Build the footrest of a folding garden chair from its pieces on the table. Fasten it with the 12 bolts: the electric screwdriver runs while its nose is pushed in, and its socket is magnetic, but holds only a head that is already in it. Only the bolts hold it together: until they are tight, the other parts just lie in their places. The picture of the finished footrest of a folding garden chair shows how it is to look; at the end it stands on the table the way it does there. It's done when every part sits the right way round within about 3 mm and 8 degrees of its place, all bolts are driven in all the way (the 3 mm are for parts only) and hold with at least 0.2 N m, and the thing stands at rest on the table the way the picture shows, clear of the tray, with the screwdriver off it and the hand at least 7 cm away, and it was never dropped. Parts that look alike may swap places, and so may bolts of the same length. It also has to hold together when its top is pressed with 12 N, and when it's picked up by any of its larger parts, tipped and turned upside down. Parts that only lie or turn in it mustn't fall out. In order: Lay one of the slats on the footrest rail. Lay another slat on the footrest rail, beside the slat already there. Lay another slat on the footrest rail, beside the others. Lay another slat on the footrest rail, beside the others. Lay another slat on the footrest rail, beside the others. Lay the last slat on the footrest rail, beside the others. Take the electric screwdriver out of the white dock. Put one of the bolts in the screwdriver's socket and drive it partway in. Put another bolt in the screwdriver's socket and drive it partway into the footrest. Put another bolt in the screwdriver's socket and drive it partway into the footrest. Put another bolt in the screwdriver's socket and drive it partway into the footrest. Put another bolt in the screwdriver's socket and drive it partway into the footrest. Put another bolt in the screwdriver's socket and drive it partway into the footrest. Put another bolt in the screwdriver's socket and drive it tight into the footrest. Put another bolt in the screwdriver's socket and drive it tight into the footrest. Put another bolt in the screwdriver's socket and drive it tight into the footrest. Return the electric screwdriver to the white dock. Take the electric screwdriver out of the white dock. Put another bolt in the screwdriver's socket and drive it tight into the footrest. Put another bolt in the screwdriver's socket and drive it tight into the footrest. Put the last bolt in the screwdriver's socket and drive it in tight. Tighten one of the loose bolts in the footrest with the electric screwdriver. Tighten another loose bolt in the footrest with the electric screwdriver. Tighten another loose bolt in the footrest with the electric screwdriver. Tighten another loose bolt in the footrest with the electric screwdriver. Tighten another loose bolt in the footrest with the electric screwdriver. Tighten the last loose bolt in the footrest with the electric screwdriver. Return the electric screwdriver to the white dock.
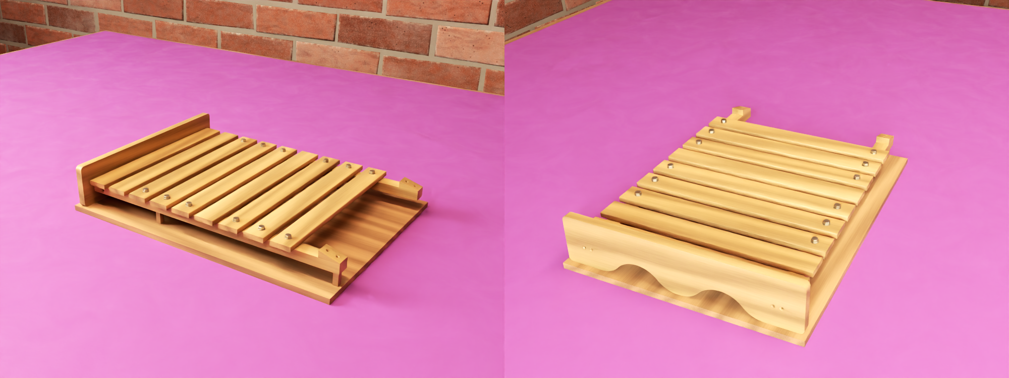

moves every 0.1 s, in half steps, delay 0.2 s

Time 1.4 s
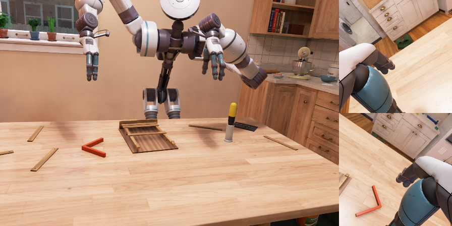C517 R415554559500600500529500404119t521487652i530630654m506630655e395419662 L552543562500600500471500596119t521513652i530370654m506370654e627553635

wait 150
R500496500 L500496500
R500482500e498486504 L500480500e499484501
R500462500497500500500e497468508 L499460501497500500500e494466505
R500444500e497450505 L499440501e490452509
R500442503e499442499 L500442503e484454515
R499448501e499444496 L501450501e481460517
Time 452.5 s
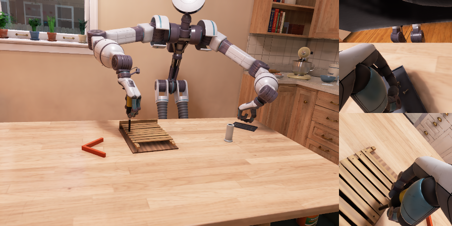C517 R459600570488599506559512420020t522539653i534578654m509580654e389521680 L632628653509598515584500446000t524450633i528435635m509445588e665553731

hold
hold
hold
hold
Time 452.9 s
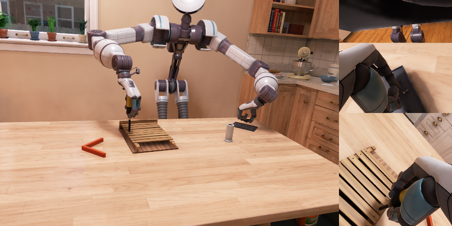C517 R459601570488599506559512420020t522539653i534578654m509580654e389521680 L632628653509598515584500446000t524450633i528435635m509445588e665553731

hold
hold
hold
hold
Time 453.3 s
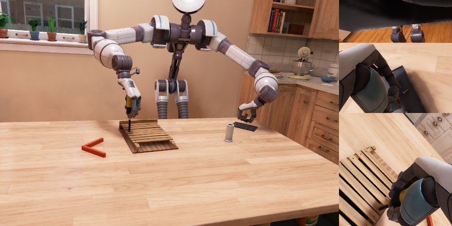C517 R459601570488599506559512420020t522539653i534578654m509580654e389521680 L632628653509598515584500446000t524450633i528435635m509445588e665553731

hold
hold
hold
hold
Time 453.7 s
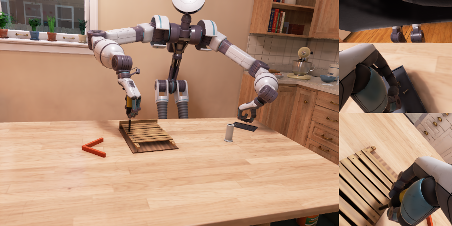C517 R459601570488599506559512420020t522539653i534578654m509580654e389521680 L632628653509598515584500446000t524450633i528435635m509445588e665553732

hold
hold
hold
hold
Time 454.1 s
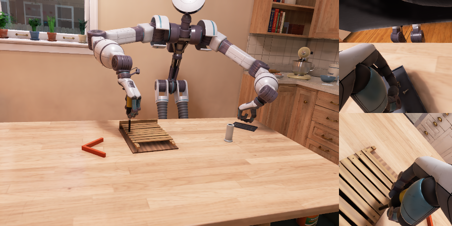C517 R459601570488599506559512420020t522539653i534578654m509580654e389521680 L632628653509598515584500446000t524450633i528435635m509445588e665553732

hold
hold
hold
hold
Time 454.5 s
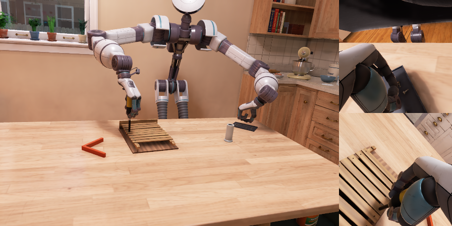C517 R459601570488599506559512420020t522539653i534578654m509580654e389521680 L632628653509598515584500446000t524450633i528435635m509445588e665553732

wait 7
R501502499
R501498499
hold
hold
R500500500
hold
hold
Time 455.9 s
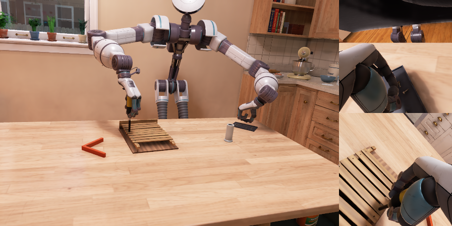C517 R459600570488599506559512420020t522539653i534578654m509580654e389521680 L632628653509598515584500446000t524450633i528435635m509445588e666553731

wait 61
L504506504t501501500i500498500m500500501
L508512512t500504500i499494500m500500503
L510516518t500506500i499492500
L510516518500498500500i499493500m500500503
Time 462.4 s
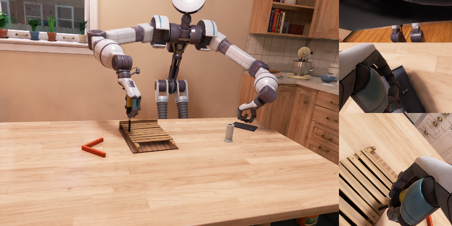C517 R459600570488599506559512420020t522539653i534578654m509580654e389521680 L632629654509598515584500446000t524451633i528433635m509445589e666553732

L509516516m500500502
L509514513500498500500m500500502
L504508507
hold
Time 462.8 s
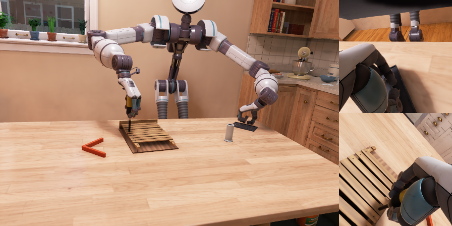C517 R459600570488599506559512420020t522539653i534578654m509580654e389521680 L634632657509598515585500447000t524456633i527427635m509445592e667554735

L500500500
hold
hold
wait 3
L500502500
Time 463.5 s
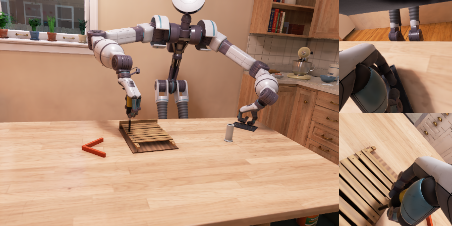C517 R459600570488599506559512420020t522539653i534578654m509580654e389521680 L635632657509598515585500447000t524457633i527426635m509445593e667554736

L500504500
L499508499
L499510499
L499510499
L500510500
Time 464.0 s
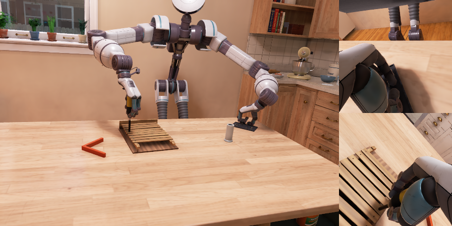C517 R459600570488599506559512420020t522539653i534578654m509580654e389521680 L634634657509598515585500447000t524457633i527426635m509445593e667555735

Rt500524492 L500508500
L500508500
hold
hold
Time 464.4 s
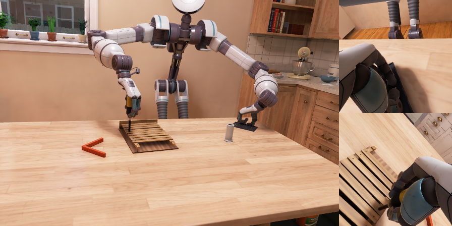C517 R459600570488599506559512420020t522539653i534578654m509580654e389521680 L635635657509598515585500447000t524456633i527426635m509445593e666556735

Lt500501501
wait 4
Lt500499500i500502500
Lt500496500i500505500
hold
Ri498492498 Lt500496500i501505500
Lt500497500i501505500
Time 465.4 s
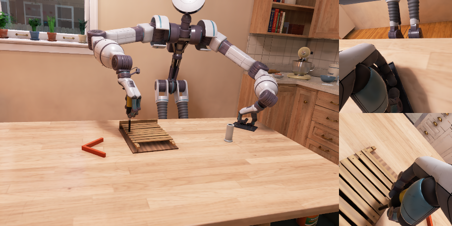C517 R459600570488599506559512420020t522539653i534578654m509580654e389521680 L635635657509598515585500447000t524454633i527430635m509445593e666556735

Lt500497501
hold
Lt500501500i500501500
Lt500499499i500503499m500500499
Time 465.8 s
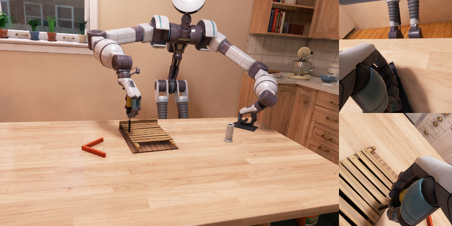C517 R459600570488599506559512420020t522539653i533578655m509580654e389521680 L635635657509598515585500447000t524451633i528434636m509445593e666556735

Lt501497498i501505498m500501496
hold
Lm500500496
Lm500500496
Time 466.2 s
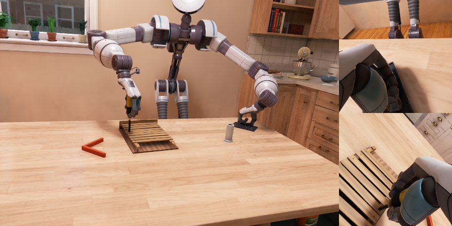C517 R459600570488599506559512420020t522539653i533578655m509580654e389521680 L634635657509598515585500447000t524451633i528435635m509446590e666556735

L501494501m500500496
L501488501m500500496
L501482501m500500496
L500484500m500500496
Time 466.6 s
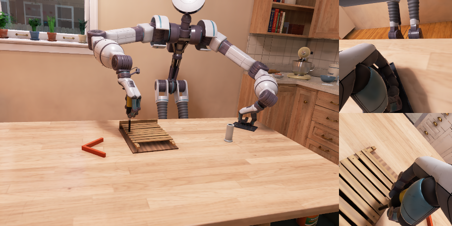C517 R459600570488599506559512420020t522539653i533578655m509580654e389521680 L635634657509598515585500447000t524452633i528435636m509446585e667555736

L500488500m500500496
Lm500499497
hold
Lm500498499
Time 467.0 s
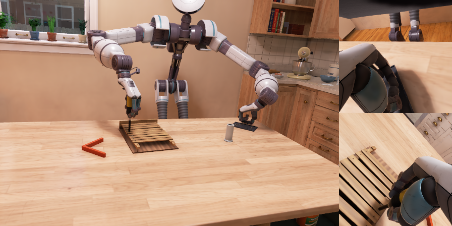C517 R459600570488599506559512420020t522539653i533578655m509580654e389521680 L634632657509598515585500447000t524452633i528435636m509446580e667554736

Lm500499499
hold
hold
hold
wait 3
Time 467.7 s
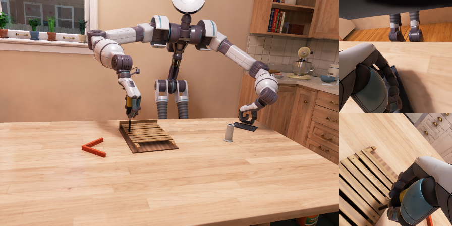C517 R459600570488599506559512420020t522539653i533578655m509580654e389521680 L635632657509598515585500447000t524452633i528435636m509444579e667554736

hold
R503500500498500504500 L499494499
R508502506494500508500 L499482496
R516502512489500515500 L496472493500498492500
R520504517483500520500 L494472490500494479500
R524506518480500523500 L489474488500490467500
R524508518482500524500e503498495 L488478487501490465500e501478477
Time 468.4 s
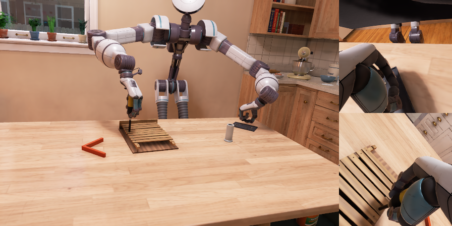C517 R461600571480598502558513419020t522539653i533578655m509580654e389520680 L634628656513598515585497448000t524452633i528435636m509444579e668553735

R523510517483500523500 L488480487499490463500
R522512515485500522500i499491497 L490484485498488462500
R518510514486500518500 L488484484495488461500
R511506509491500511500 L485486484494488463500
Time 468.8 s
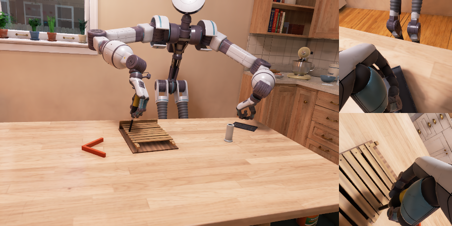C517 R465601574465593490556512418020t522539653i533578655m509580654e390521679 L633624654536592516585475454000t524452633i528435636m509444579e668549731

R505502506495500507500 L485486484489488464500
R503494503 L488486484488488462500
R504486502 L488486484487488464500
R505474503502500496500 L487484482485488465500
